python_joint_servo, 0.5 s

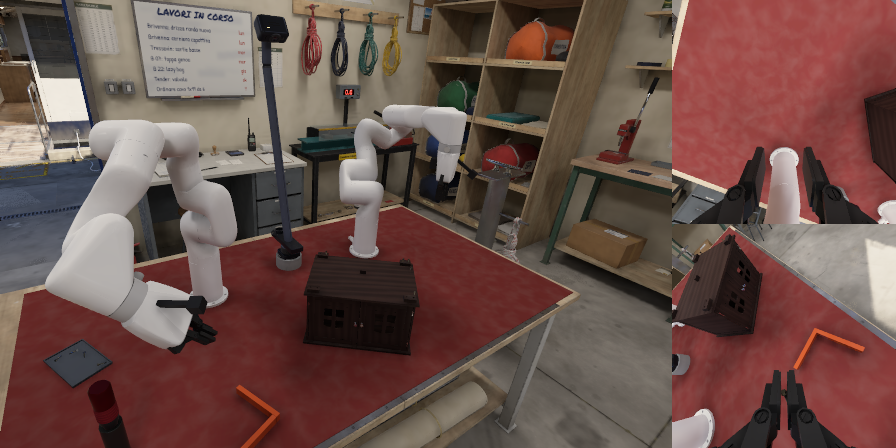R joints -58 10 25 111 36 82 -91, 501 -445 236, 11 70 -71, 75 -53 -40, 6. L joints 30 -55 -35 132 -29 96 35, 299 470 330, 0 0 -100, 50 -87 0, 40. Camera 1111 -556 762, -74 52 -42, 55 83 5
right.servo_j([-1.006, 0.181, 0.441, 1.933, 0.635, 1.439, -1.580])
right.gripper.move(0.006)
left.servo_j([0.527, -0.962, -0.616, 2.306, -0.501, 1.683, 0.606])
left.gripper.move(0.040)

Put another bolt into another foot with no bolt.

right.servo_j([-0.954, 0.283, 0.603, 1.939, 0.808, 1.341, -1.587])
right.gripper.move(0.000)
